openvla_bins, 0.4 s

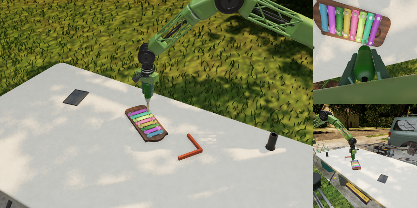R -45 -52 1736, 0 81 59, -82 -33 46, 36. Base. Camera 1123, 1 -81 -59

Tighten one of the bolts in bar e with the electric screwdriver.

128 125 127 128 128 128 50 128 128 128
